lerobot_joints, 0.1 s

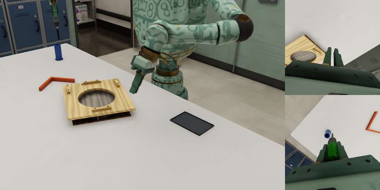R joints 102 92 -98 99 124 -108 68, 361 -544 1043, -1 0 -100, 43 90 0, 30. L joints 43 60 -47 106 82 -80 -5, 507 327 943, 40 -14 -91, 84 45 30, 9. Torso joints 380. Base. Camera 1092 1045 1402, -58 -67 -46, -75 66 0
{"right_j1.pos": 102.0, "right_j2.pos": 91.7, "right_j3.pos": -98.4, "right_j4.pos": 99.4, "right_j5.pos": 124.1, "right_j6.pos": -107.9, "right_j7.pos": 67.7, "right_grip.pos": 27, "left_j1.pos": 42.6, "left_j2.pos": 60.3, "left_j3.pos": -46.5, "left_j4.pos": 105.6, "left_j5.pos": 81.6, "left_j6.pos": -79.8, "left_j7.pos": -5.4, "left_grip.pos": 9, "t1.pos": 380.4, "forward.pos": 0.0, "left.pos": 0.0, "turn_left.pos": 0.0}

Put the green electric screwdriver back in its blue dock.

{"right_j1.pos": 100.6, "right_j2.pos": 92.0, "right_j3.pos": -98.3, "right_j4.pos": 93.3, "right_j5.pos": 123.0, "right_j6.pos": -106.2, "right_j7.pos": 64.6, "right_grip.pos": 14, "left_j1.pos": 42.6, "left_j2.pos": 60.3, "left_j3.pos": -46.5, "left_j4.pos": 105.6, "left_j5.pos": 81.7, "left_j6.pos": -79.8, "left_j7.pos": -5.4, "left_grip.pos": 9, "t1.pos": 380.5, "forward.pos": 0.0, "left.pos": 0.0, "turn_left.pos": 0.0}
